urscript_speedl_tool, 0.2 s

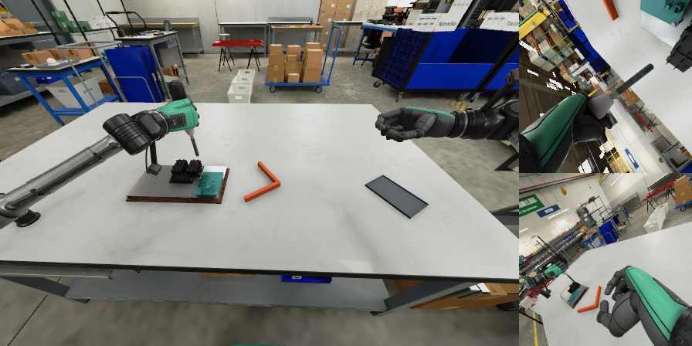R 300 223 377, -90 35 -27, -29 0 96, 3, tips 17 34 107, 18 60 108, 6 43 74, -10 41 66, -21 39 60. L -235 227 514, -38 11 92, -92 -13 -36, 0, tips 15 -62 116, 21 -47 118, 4 -28 113, -9 -35 72, -23 -36 70. Base. Head 2 29. Camera 435, 0 69 73, 100 1 0

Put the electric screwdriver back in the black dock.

speedl(in_tool([0.031, -0.057, -0.024, -0.02, -0.68, 0.04]), a=5) # right
rq_move(248) # right
set_thumb([0.000, 0.000, 0.000]) # right
set_index([0.000, 0.000, 0.000]) # right
set_middle([0.000, 0.000, 0.000]) # right
set_ring([0.000, 0.000, 0.000]) # right
set_little([0.000, 0.000, 0.000]) # right
speedl(in_tool([-0.150, 0.018, -0.019, 0.00, 0.00, 0.00]), a=5) # left
rq_move(254) # left
set_thumb([0.000, 0.000, 0.000]) # left
set_index([0.000, 0.000, 0.000]) # left
set_middle([0.000, 0.000, 0.000]) # left
set_ring([0.000, 0.000, 0.000]) # left
set_little([0.000, 0.000, 0.000]) # left
set_base([0.000, 0.000, 0.00])
set_head([0.00, 0.00])
